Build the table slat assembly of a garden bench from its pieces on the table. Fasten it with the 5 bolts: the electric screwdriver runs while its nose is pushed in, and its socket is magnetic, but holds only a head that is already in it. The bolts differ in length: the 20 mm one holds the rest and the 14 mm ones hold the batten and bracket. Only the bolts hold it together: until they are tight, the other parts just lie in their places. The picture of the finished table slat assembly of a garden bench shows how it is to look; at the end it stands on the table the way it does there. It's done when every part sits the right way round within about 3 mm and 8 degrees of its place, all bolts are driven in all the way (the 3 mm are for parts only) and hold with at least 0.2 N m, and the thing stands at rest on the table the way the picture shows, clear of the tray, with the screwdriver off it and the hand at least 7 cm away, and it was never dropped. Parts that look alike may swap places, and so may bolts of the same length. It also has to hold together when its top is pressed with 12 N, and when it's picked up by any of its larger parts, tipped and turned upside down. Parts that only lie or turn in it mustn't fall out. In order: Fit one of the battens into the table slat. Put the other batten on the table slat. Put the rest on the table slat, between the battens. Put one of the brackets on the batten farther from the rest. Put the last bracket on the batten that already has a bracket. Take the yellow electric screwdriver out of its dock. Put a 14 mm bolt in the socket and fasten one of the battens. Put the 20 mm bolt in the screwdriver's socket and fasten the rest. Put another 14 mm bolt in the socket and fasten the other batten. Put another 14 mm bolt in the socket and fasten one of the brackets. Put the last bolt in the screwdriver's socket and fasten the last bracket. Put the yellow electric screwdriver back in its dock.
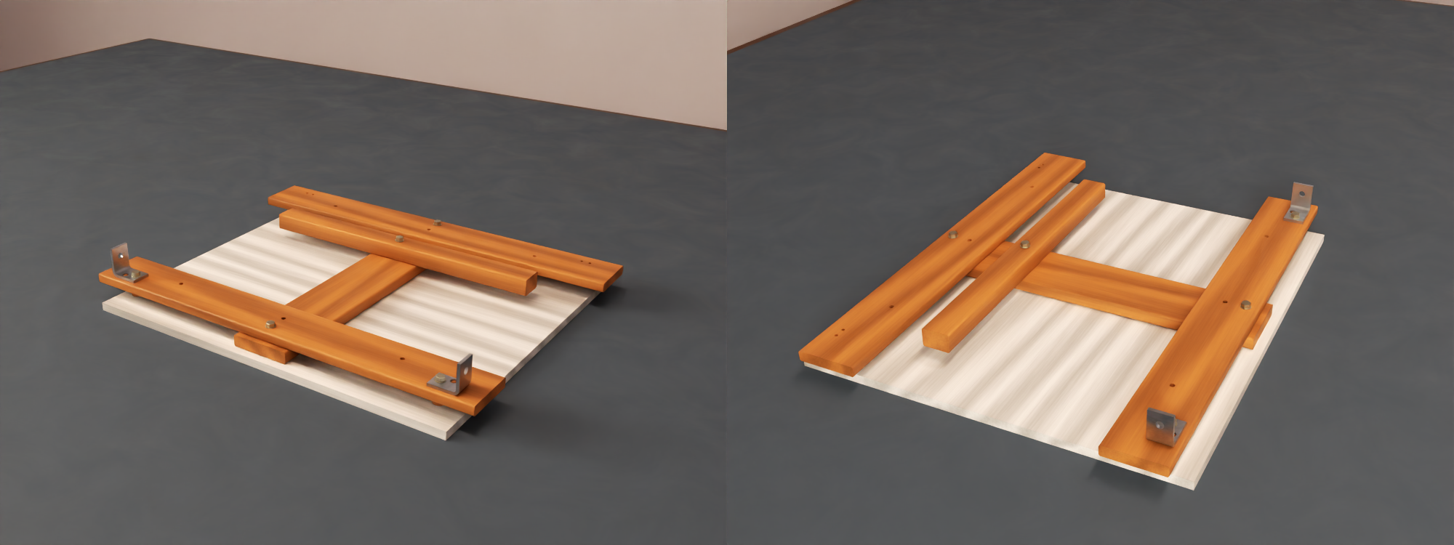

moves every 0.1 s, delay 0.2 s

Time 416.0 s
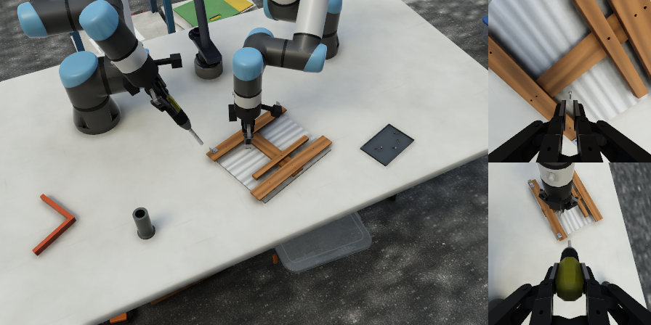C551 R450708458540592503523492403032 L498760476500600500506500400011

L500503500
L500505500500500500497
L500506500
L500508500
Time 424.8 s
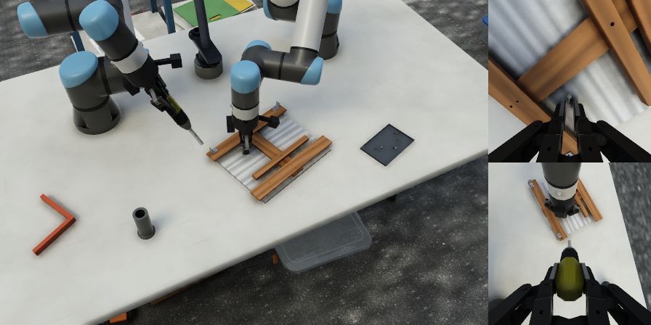C551 R450708458540592503523492403032 L496768473500600500507500400011

hold
hold
hold
hold
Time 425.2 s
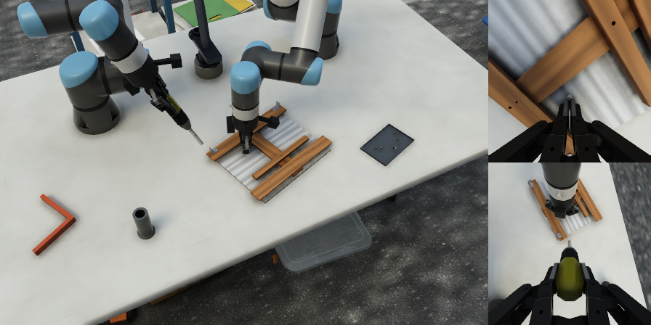C551 R450708458540592503523492403032 L496768473500600500507500400002

hold
hold
hold
hold
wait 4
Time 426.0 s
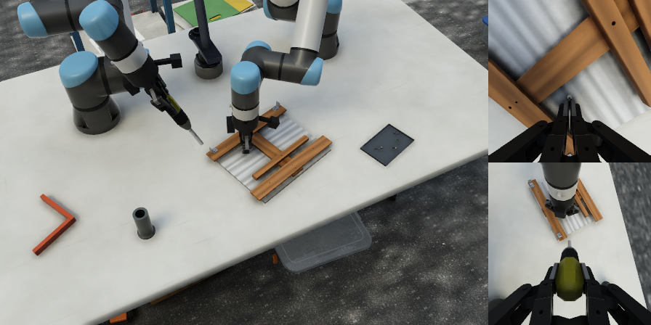C551 R450708458540592503523492403032 L496768473500600500507500400002

hold
hold
hold
hold
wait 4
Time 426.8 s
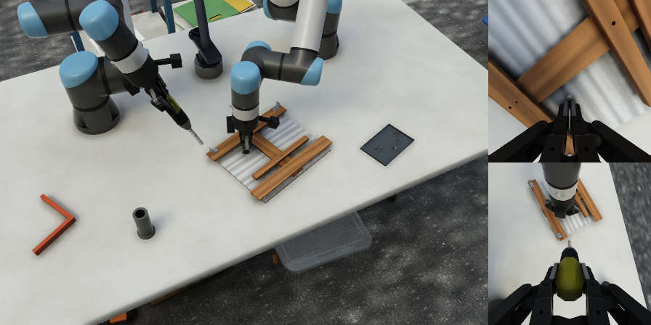C551 R450708458540592503523492403032 L496768473500600500507500400002

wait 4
L500498500
L500496500501500499500
L500492500502498499500
L500489500504494498500
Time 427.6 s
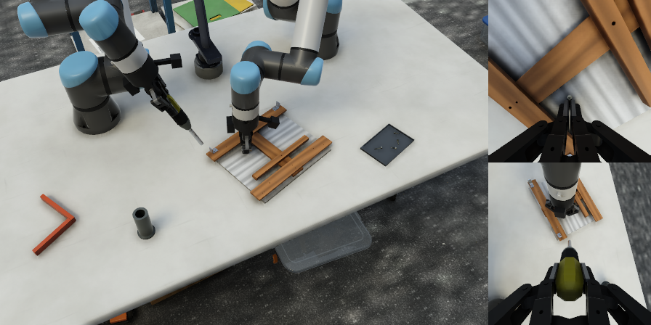C551 R450708458540592503523492403032 L497767473500600500507500400002

L500489498508486496500
L500491497512478494500
L500493498514475494500
L499494498515475494500
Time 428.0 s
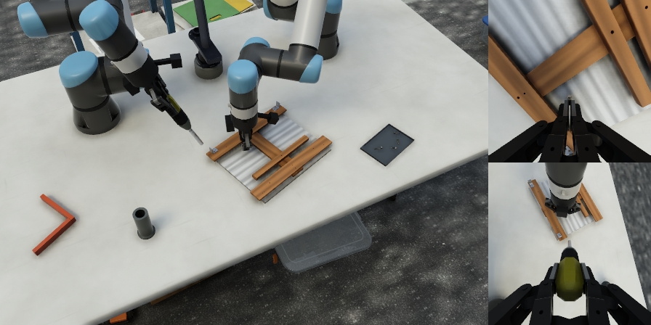C551 R450708458540592502523492403032 L497763472504600509522508403002

L499494498515475493500
L500494497516474493500
L499495497515474494500
L499495497515475494500
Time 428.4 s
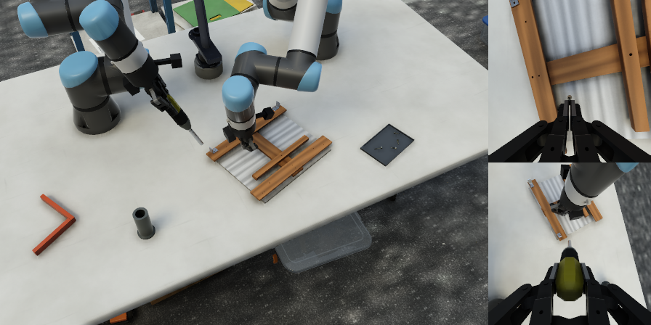C551 R450708458540592502523492403032 L496760472506595531558522422002

L499495497515475493500
L499495497516474493500
L498496498515474494500
L498496498515475494500
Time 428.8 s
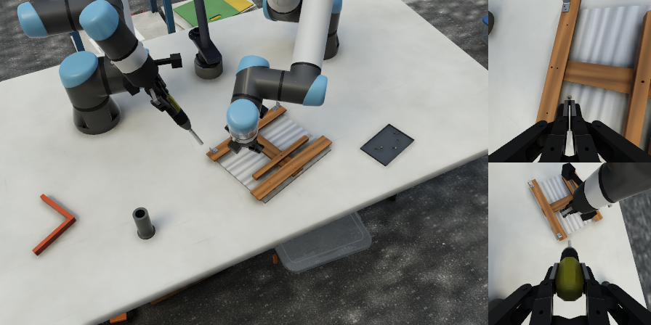C551 R450708458540592502523492403032 L496758470499585552585528455002

L499495497515474494500
L499495496515474494500
R500497501 L499494496515474494500
R502495502499501500500 L498495497515475494500
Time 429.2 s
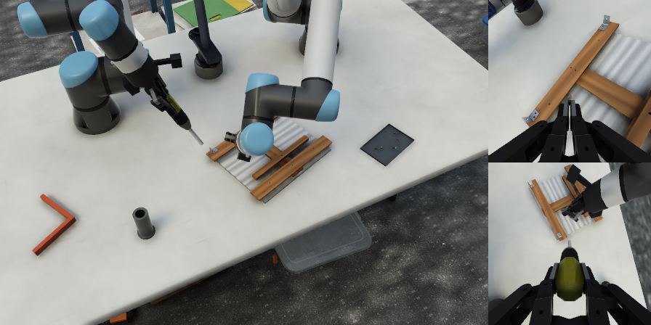C551 R450708458540592502523492403032 L495756469484573566597524497002

R507493506498501500500 L498494497514475494500
R513492512496502501500 L498495498514476495500
R521492521493503503500 L498494498512478495500
R528494527490504504500 L498494499510483496500
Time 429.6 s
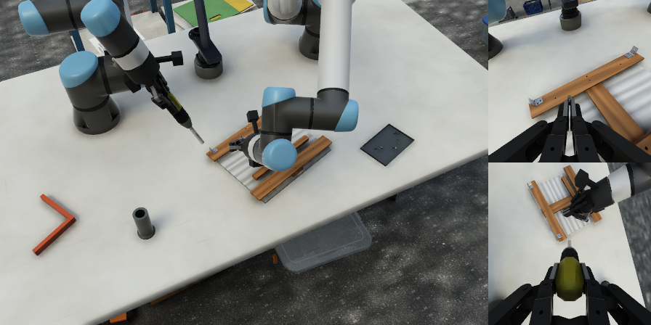C551 R452706460540592500522491403032 L494753468464561571592511537002

R533497532488504505500 L499495499506490498500
R535499534488505505500 L499497500503495499500
R535501534488505504500
R533503532489504504500
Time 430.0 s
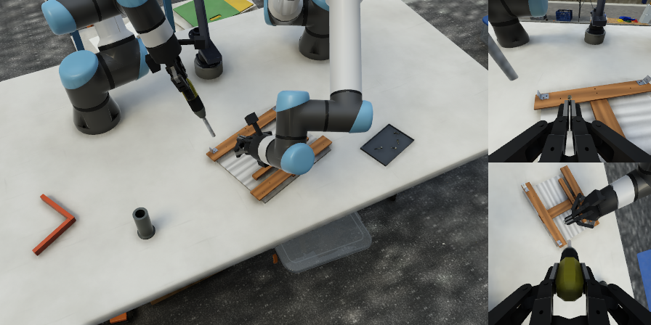C551 R464704472532593484517478404032 L494751468452554569583500556002

R527504525492503503500
R521505518494502502500
R514506510496501501500
R508506502
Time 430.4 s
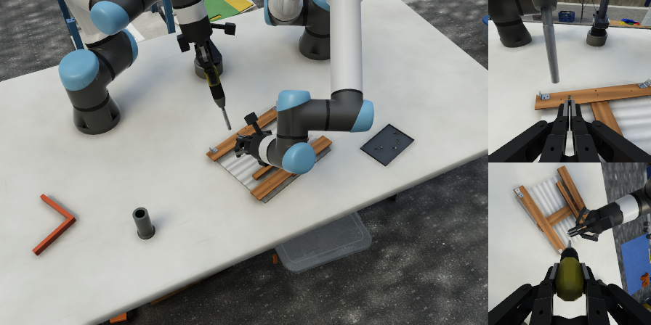C551 R477706485524592469513465407032 L493750468452554569582500557002

R503505499
R501503499
hold
L500499500
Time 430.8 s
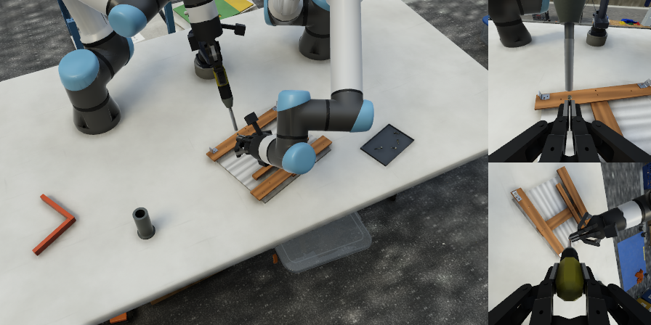C551 R481709486524591466513463408032 L494750468452554569582500557002

hold
hold
hold
hold
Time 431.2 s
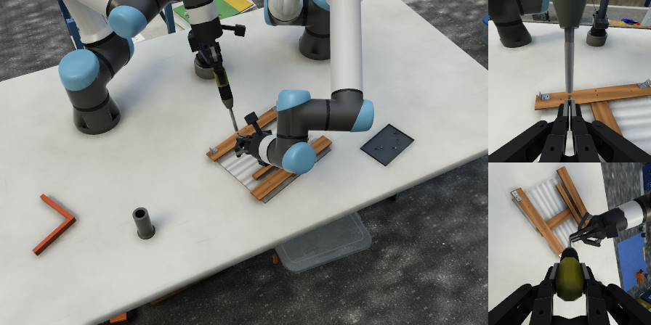C551 R481709486524591466513463408032 L494750468452554569582500557002

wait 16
L499499501
L499498501
L499497501
L499497501
L499497501
L499498501
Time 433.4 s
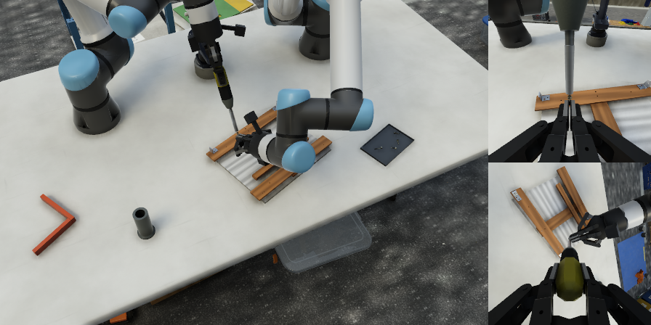C551 R481709486524591466513463408032 L493749468452554569582500557002

L499498501
L499498501
L500498501
R500499500500503499500
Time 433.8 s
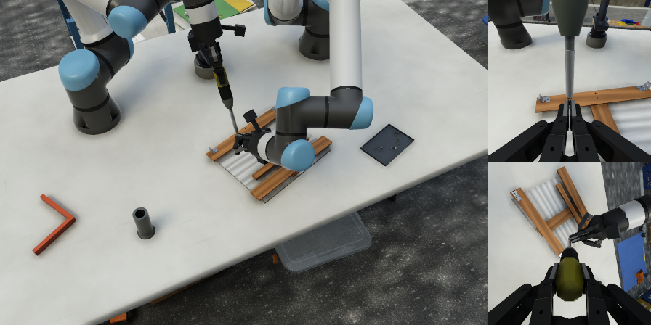C551 R481709486524591466513463408032 L493748469452554569582500557002

R500499500501507497500 L500499500
R499500500502510496500
R500500500502512496500
R500500500502512496500
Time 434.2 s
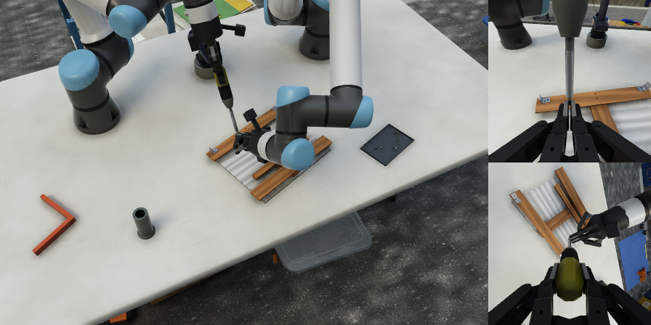C551 R481709486524591466505464407032 L493748469452554569582500557002

R500499499503511496500
R500499499502508497500
R500500500
hold
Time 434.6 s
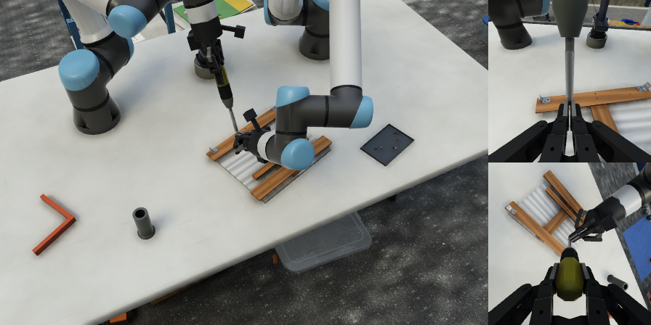C551 R481708486524591467488469406032 L493748469452554569582500557002

R500500500500501500500
hold
hold
hold
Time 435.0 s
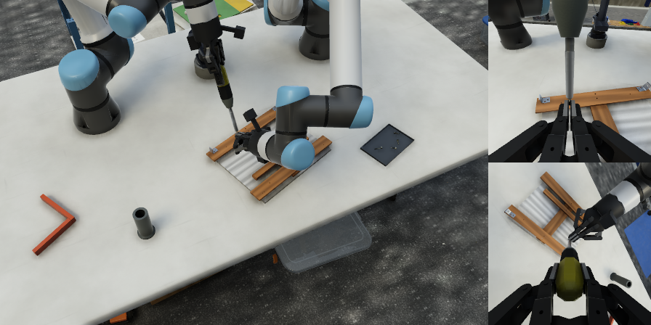C551 R481709486524591466485469406032 L493748469452554569582500557002

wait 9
R500499500500503499500
R500499500502509497500
R500500500503513495500
R500500500503514495500
R500499500503514495500
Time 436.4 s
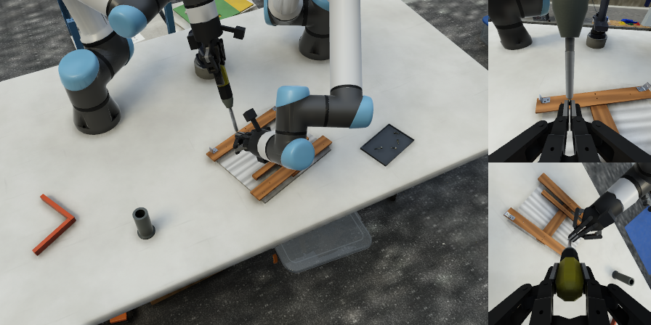C551 R481708486523591466476472407032 L493748469452554569582500557002

R500499500504514495500
R500499500503510496500
R499499500501505498500
hold
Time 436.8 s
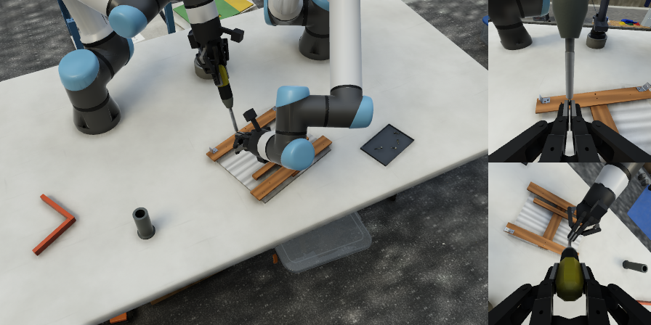C551 R481709486523591466456479413032 L493748469452554569582500557002

R500499500
L500500500
hold
hold
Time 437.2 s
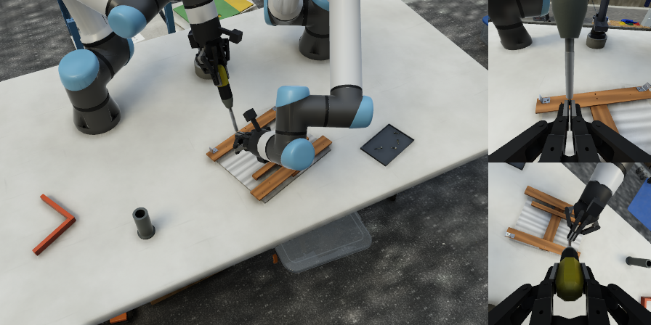C551 R481709486524591466453480414032 L493748469452554569582500557002

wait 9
L500501500
hold
hold
hold
hold
hold
hold
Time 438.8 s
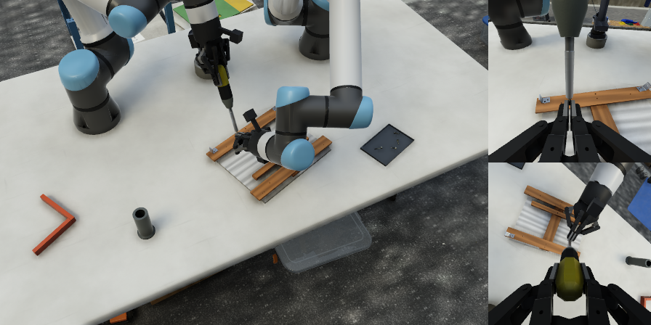C551 R481709486523591466453480414032 L493748469452554569582500557002

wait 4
L500499500
L500498500
R500499500501503499500 L499497501
R499500500502509497500
R499500500503513496500 L500499500
R500500500503514495500
R500500500504514495500
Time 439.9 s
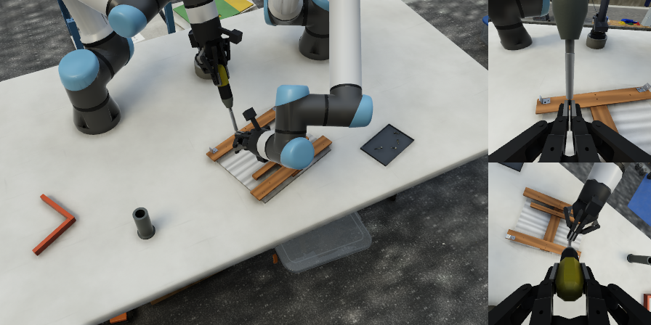C551 R480708486524591466445484418032 L492748469452554569582500557002

R500500500504514495500
R500500500503511497500
hold
R500500500500501500500
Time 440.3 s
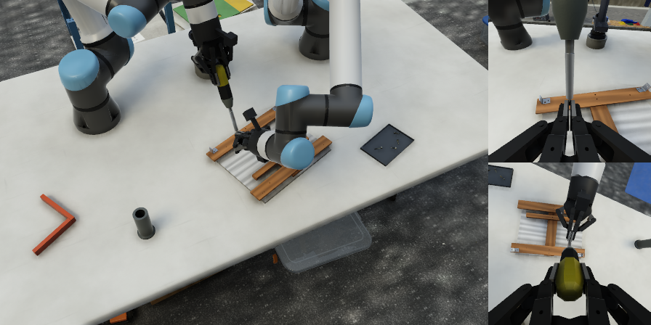C551 R481708486524591466429493430032 L493748469452554569582500557002

hold
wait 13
L500500500500500500514
L500500500500500500505
hold
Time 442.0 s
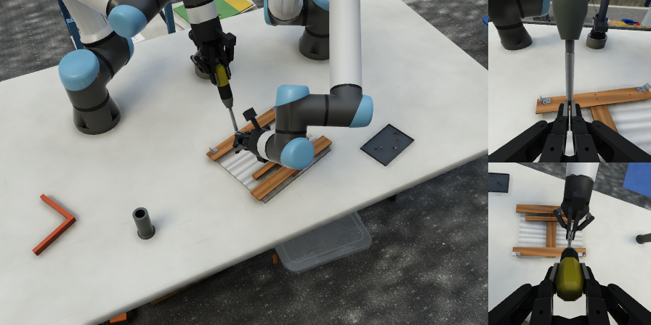C551 R481708486523591466427493432032 L493748469452554569582500557002

hold
hold
L501500499
L502500498
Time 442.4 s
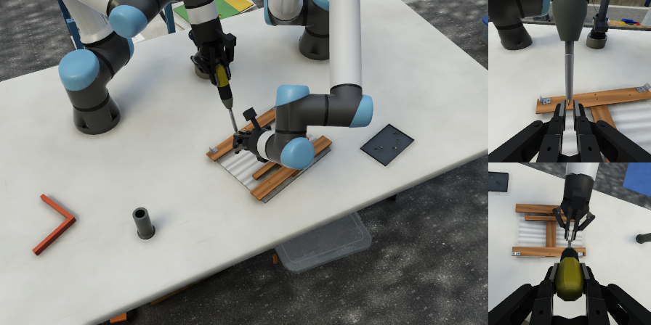C551 R481709486523591466427493432032 L493748469452554569582500557011

L503499495
L505500494
R501500501501500500500 L506508497498500499500
R503501502502500501500 L506517503495500497500
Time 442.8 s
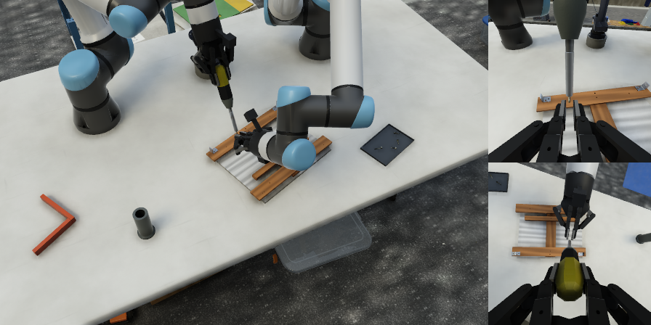C551 R481709486523591466427493432032 L494747467452554569582500557011

R507503503504500503500 L505525509494500496500
R512505505507500505500 L504528512493500495500
R516507507510500507500 L503527511493500495500
R519509509512500509500 L502521508494500496500
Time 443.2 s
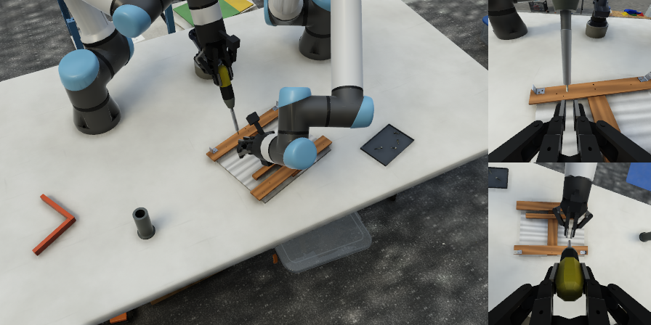C551 R484710487519594472427495432032 L496758470455562565582500557011

R521511510513500509500 L501516506
R521512509513500508500 L500511504
R518512508511500507500 L501506502
R514512507509500506500 L501504501
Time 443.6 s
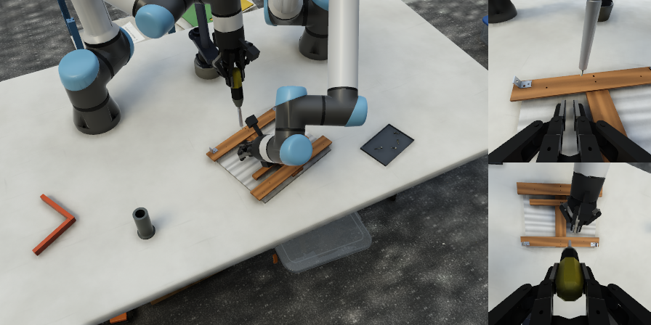C551 R492715491506599490428498431032 L497765473457566561582500557011

R508509505505500503500
R503507501502500501500
R501504500
R500502500
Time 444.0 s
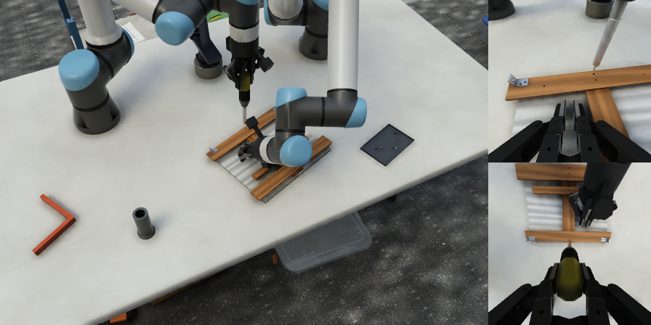C551 R496720493500600499428499431032 L497766473457566561582500557011

hold
hold
hold
hold
hold
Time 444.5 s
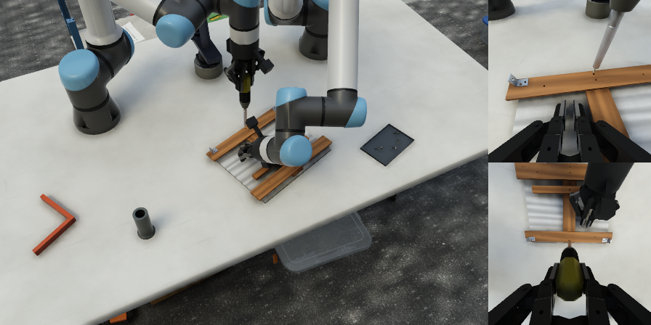C551 R496721493500600499428499431032 L497766473457567561582500557011

hold
hold
hold
hold
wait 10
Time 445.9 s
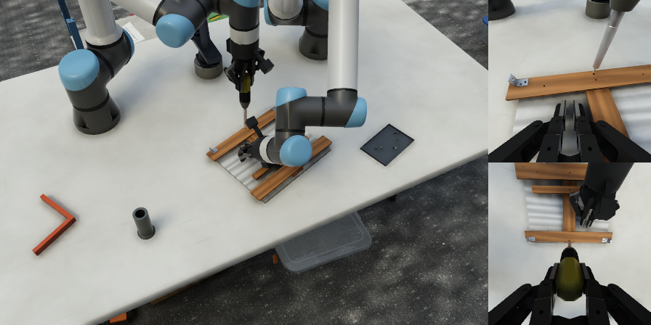C551 R496721493500600499428499431032 L497766473457567561582500557011

hold
L500501501
R500500500 L500502501
R501501501 L500502500
R501501501 L500503500
R501502501
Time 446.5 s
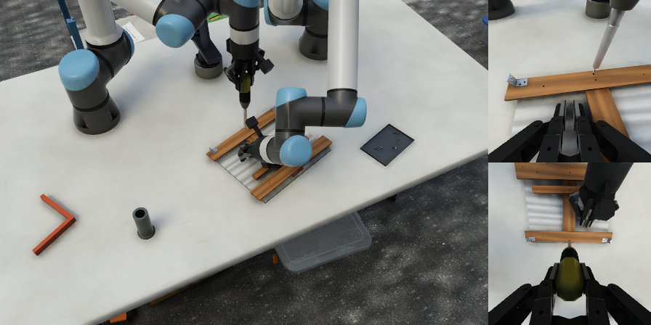C551 R496721493500600499428499431032 L497766473457567561582500557011

R500503501 L500501500
R500503501 L500501500
R501502500
hold
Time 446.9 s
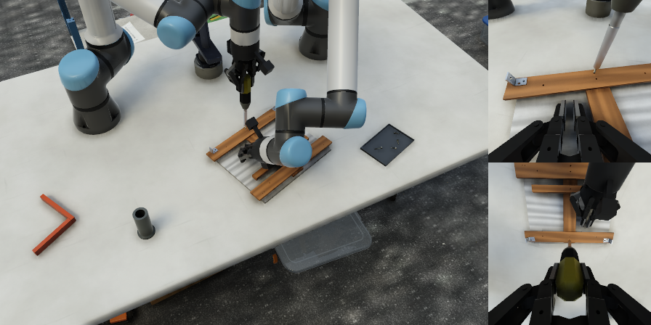C551 R497722494500600499428499431032 L497767473457566561582500557011

R500501500
hold
hold
hold
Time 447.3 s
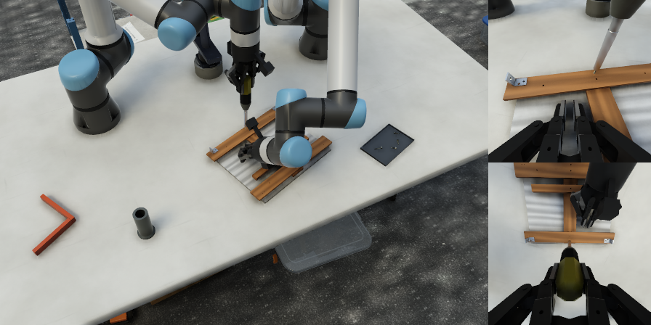C551 R497723494500600499428499431032 L497767473457566561582500557011

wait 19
R500501500
R500502500
R500503500
R500503500
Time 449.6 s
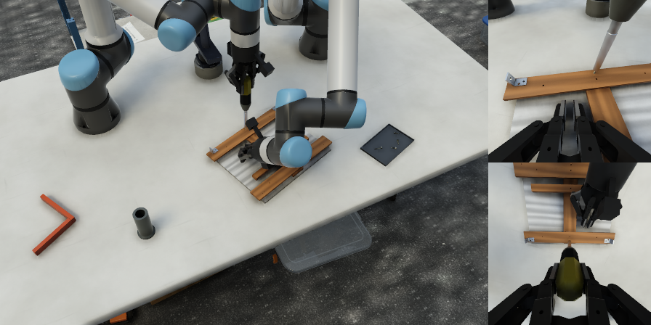C551 R497724494500600499428499431032 L497767473457566561582500557011

R500503500
R500503500
R500505500
R500505500
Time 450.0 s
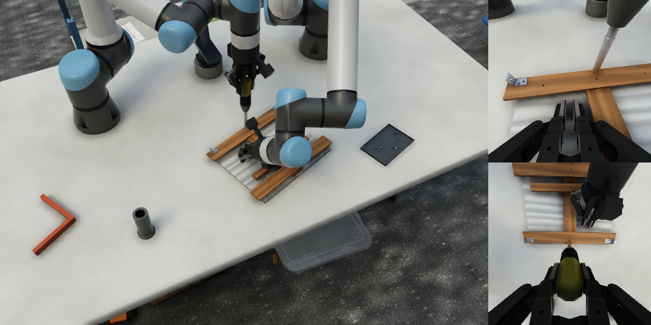C551 R497725494500600499428499431032 L497767473457566561582500557011

R500505500
hold
hold
hold
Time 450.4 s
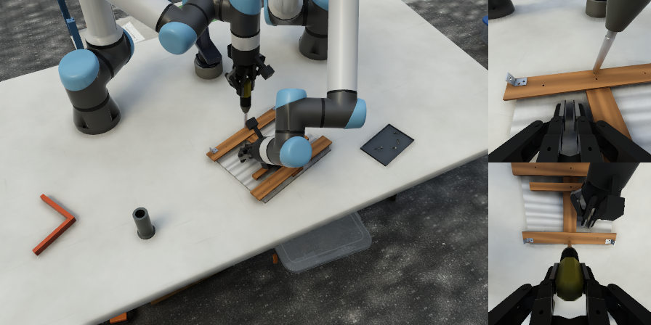C551 R497726494500600499428499431032 L497767473457566561582500557011

R500504500
hold
hold
hold
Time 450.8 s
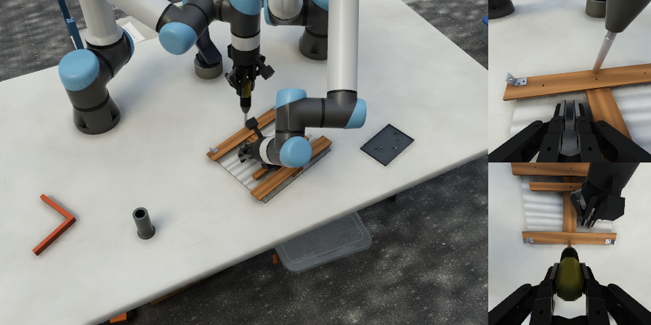C551 R497726494499600499428499431032 L497767473457566561582500557011

hold
R499504500
hold
R500504500
